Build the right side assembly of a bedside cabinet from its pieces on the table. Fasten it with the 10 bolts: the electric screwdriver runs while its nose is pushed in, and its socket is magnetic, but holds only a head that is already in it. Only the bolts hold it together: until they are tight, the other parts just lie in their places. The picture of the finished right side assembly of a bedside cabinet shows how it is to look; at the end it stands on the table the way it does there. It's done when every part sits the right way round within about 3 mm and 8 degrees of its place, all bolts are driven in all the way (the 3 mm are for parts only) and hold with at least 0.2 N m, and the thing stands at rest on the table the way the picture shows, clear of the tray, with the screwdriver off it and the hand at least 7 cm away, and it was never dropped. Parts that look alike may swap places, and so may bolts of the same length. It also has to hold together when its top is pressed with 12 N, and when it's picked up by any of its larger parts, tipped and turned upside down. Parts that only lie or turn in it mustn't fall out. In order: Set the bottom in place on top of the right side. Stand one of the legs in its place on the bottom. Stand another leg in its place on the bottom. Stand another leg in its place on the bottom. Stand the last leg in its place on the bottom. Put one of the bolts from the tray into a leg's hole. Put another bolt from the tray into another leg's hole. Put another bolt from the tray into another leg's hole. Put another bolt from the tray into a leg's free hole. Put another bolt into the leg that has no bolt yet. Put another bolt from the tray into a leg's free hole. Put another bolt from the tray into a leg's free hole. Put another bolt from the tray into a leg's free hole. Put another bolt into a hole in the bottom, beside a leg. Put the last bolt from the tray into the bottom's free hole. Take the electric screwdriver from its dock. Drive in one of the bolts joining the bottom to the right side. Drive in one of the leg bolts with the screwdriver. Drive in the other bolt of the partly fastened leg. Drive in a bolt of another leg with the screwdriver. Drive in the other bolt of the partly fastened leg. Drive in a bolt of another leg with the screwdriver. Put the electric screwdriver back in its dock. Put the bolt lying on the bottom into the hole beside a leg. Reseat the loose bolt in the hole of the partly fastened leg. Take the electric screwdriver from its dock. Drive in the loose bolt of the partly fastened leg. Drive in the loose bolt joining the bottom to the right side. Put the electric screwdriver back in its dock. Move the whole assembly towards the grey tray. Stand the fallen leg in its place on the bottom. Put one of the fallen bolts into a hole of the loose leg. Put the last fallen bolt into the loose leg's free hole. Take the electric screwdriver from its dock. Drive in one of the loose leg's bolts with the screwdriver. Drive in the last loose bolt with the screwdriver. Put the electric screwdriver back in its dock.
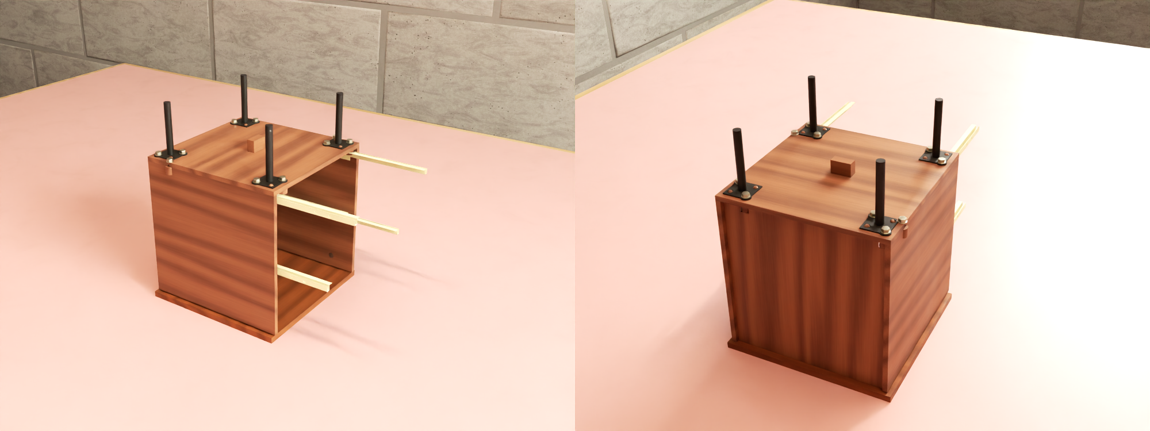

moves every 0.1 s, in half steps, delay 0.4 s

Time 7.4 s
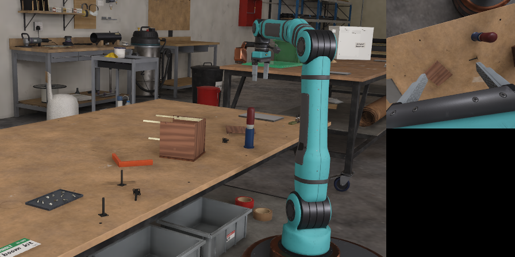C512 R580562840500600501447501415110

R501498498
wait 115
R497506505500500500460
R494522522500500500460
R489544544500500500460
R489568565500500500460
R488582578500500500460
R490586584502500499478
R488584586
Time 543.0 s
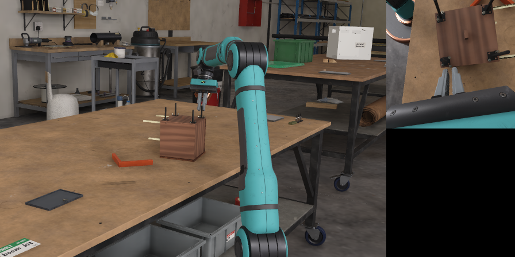C512 R512589778491592461402500521009

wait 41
R501476496504500499500
R498450494505502496500
R487426475509506494500
R472420452510508491500
R454436421511510489500
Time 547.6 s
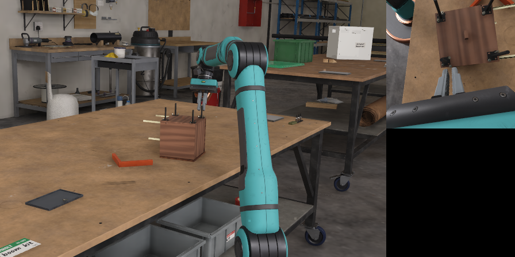C512 R512589778491591461402500521009

R441458398511510489500
R432480386511510489500
R428488381512508491500
R429492383512508492500
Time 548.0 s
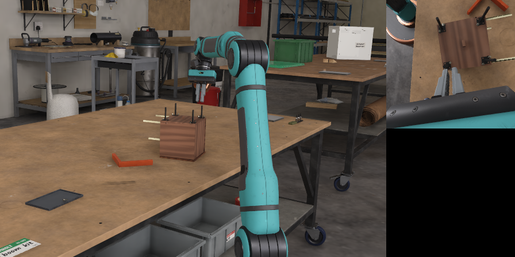C512 R509577773494594465403503525009

R433494382511508493500
R435494383511508493500
R431494382511508493500
R427494383511508493500
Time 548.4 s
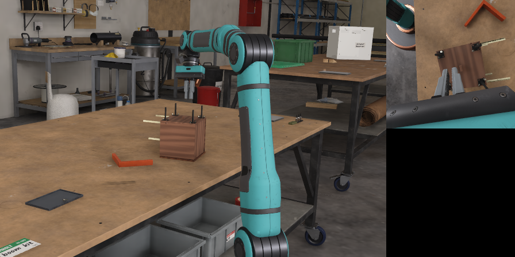C512 R497574754499596472405507530009

R427498383511510493500
R429500385511510493500
R433498383511508493500
R433494383511508493500
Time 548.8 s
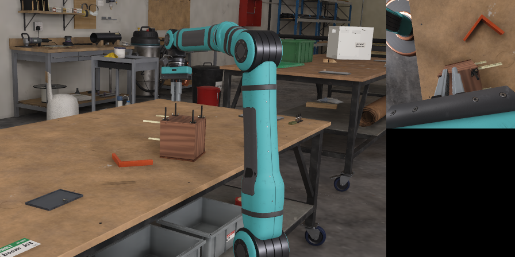C512 R485573734502598479407510536009

R434494385511508493500
R432496388511510493500
R430500386511508493500
R427500383511508495500
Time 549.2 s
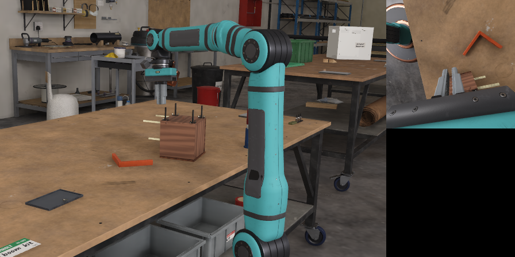C512 R472573715506599485410512541009

R426502379511508495500
R426502379511510495500
R427502383511510493500
R430500388511508495500
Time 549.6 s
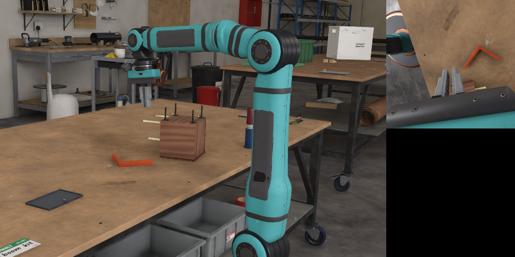C512 R460573695510599492412513547009

R433500392511508495500
R435500391511508495500
R432500388511510495500
R429498385511508495500
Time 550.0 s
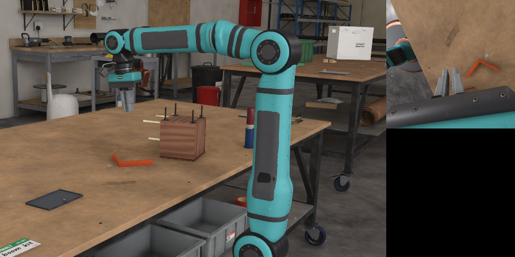C512 R447574675514599498416513552009

R429498383511508495500
R427504385511508495500
R426516387511510495500
R427534393513510494500
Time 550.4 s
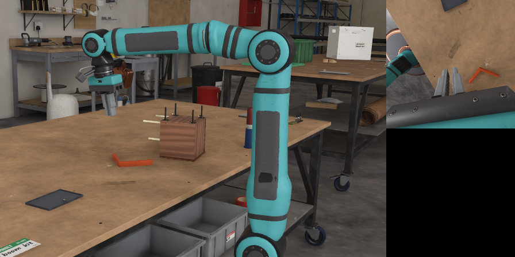C512 R435574656517598505419511558009

R432550396515512494500
R444572408517512493500
R452592422517512493500
R466608443515510494500
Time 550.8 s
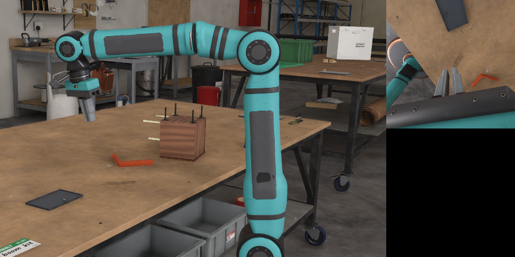C512 R422576636521597512423509563009

R475618461515510494500
R488626478514510496500
R497630490514508496500
R503612497512506497500
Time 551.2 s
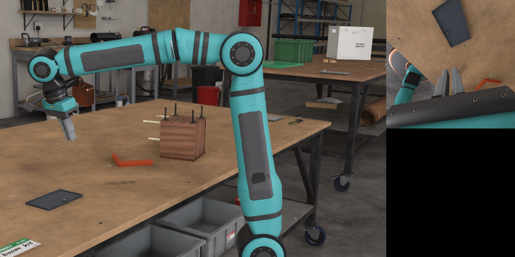C512 R412589621526594520427505569009

R506586498508504498500
R506548498504504501500
R504520499502502501500
hold
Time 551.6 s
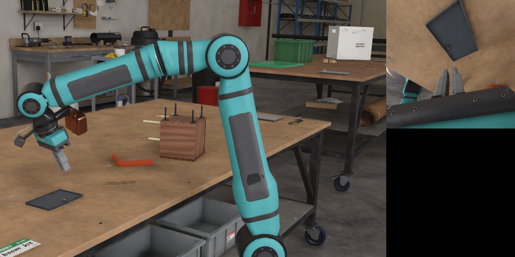C512 R410611617530592527431502573009

hold
R502498501
hold
hold
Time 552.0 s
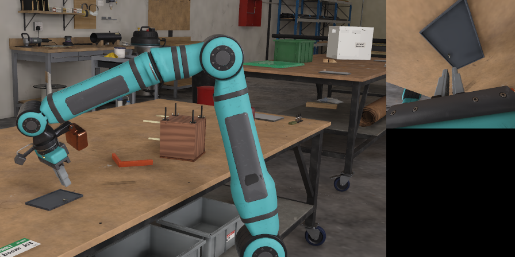C512 R410620617531591529433499574009

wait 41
R502498499501500498500
R502504499506500492500
R502510499514502484500
R499520498524502473500
R498524499532502464500
R496526499535502460500
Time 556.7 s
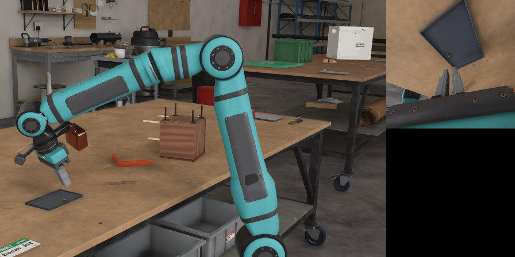C512 R410620617531590529433500574009

R496522499535502461500
R496516499529502469500
R498512499521502478500
R500512500
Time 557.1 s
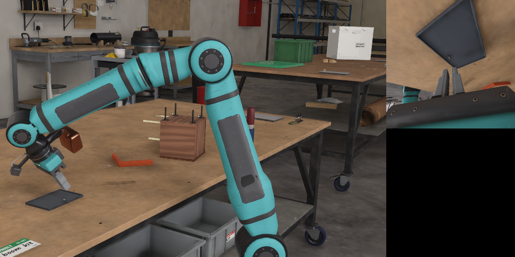C512 R410623616544581539434500575009

R502514499505500495500
R502512499
R502510499
R502506501
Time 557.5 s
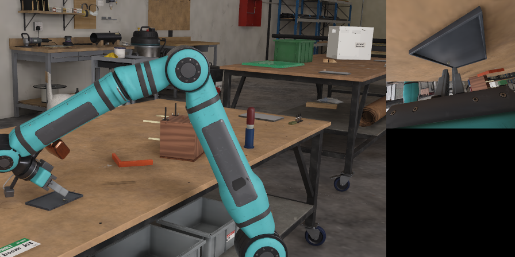C512 R408627616559563551435500576009

R502504501
R505502503
R505502503
hold
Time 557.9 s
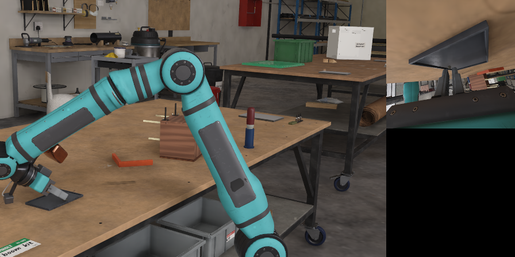C512 R408629616560560552435500576009

R504500501
R502500499
hold
hold
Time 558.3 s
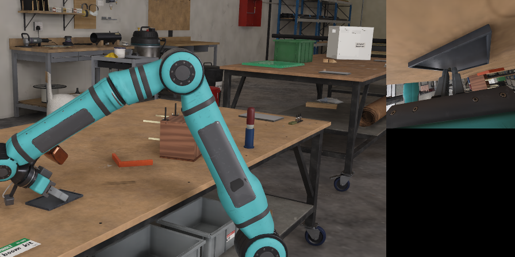C512 R409631616560560552435500576009

hold
hold
R504498501498500501492
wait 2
R502498499
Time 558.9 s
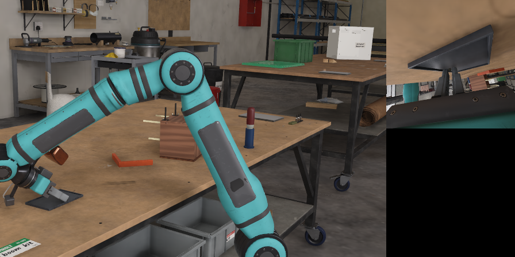C512 R409631616560560552435500576009

hold
hold
hold
hold
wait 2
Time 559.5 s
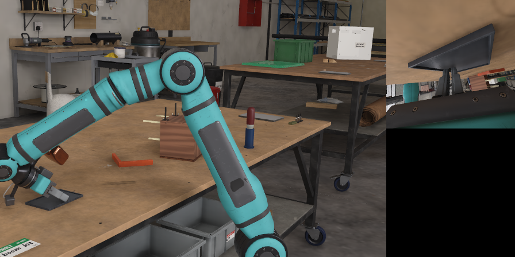C512 R409631616560561552435500576006

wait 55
R501484502495500505500
R501460502487498512500
R509438518474486511500
R524432543463470502500
R537440569458456491500
R545452581457448480500
R548462584460442476500
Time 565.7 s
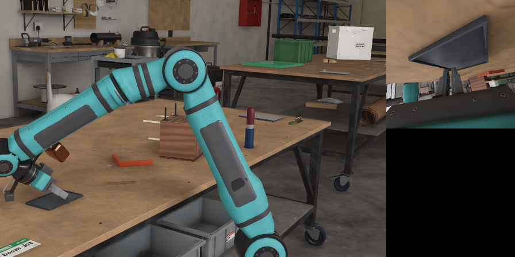C512 R409628616558565550434501575006

R552470585462440475500
R551470588464438475500
R551468590464438475500
R549464590464438475500
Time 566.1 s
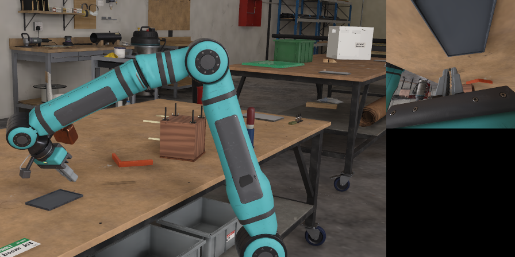C512 R415618627550574546418522553006

R549466590467438476500
R549466590468438475500
R551468590468436475500
R549466590470434475500
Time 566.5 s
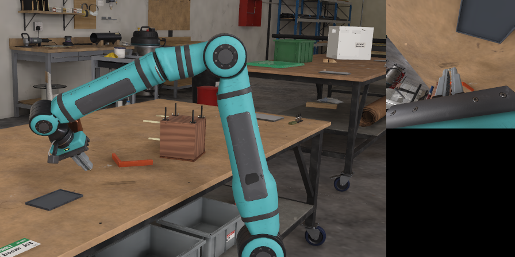C512 R423613642544577546411544513006

R551468588470434475500
R548468586472434474500
R547470589472434474500
R546468593474434474500
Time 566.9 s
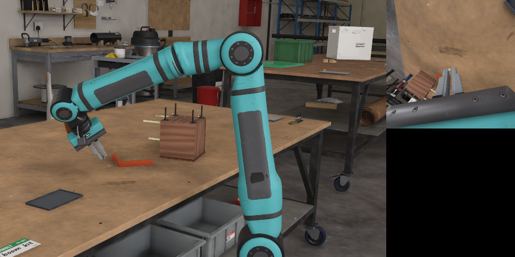C512 R432608658539580546422555471006

R549468595475434476500
R550468592477432475500
R551468590477432475500
R549468588479432475500
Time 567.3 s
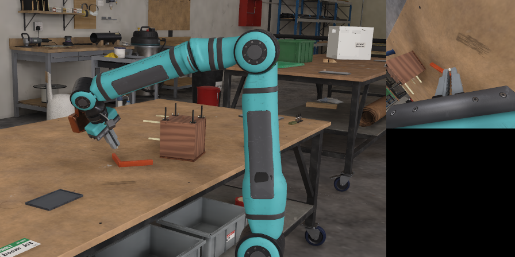C512 R440603673533582546449557435006

R545468589479432475500
R543468590481430476500
R543466588483430476500
R544466587485430475500
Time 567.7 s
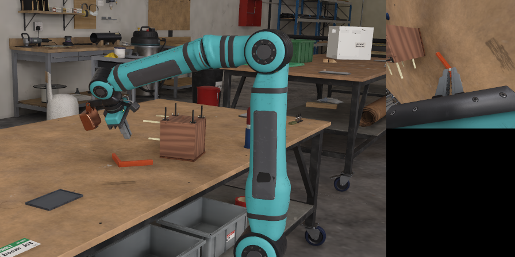C512 R448597689527585546489550414006

R549466588485430475500
R549468590485430475500
R550470592487430475500
R547470591489430474500
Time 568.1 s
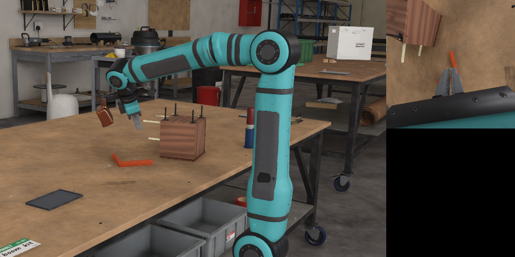C512 R456592705520587545532538413006

R549468588489430476500
R550466586491430475500
R550468586491428475500
R545486583494436479500
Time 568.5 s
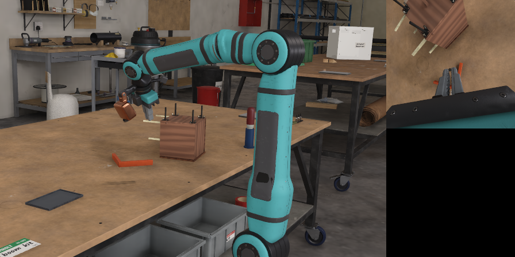C512 R464587721514588545570523432006

R537516577495450483500
R526540559499468488500
R514552538
R505542517501494498500
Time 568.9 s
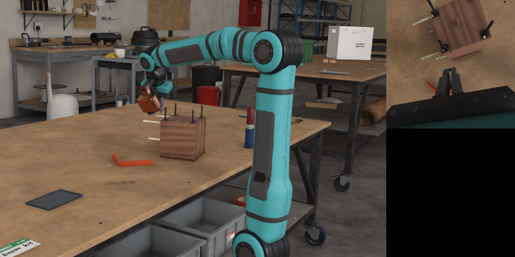C512 R473582736508589544594508467006

R502524506
hold
hold
hold
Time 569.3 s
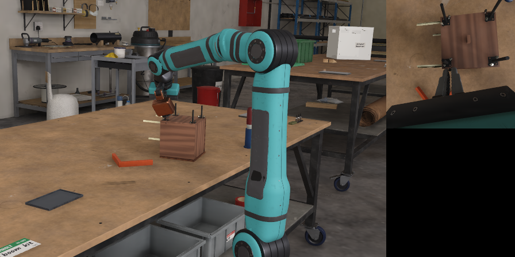C512 R477589746506590544599501486006

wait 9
R501498498
R503502497
R504506499
R504508499498500499500
R502506499
R501506498
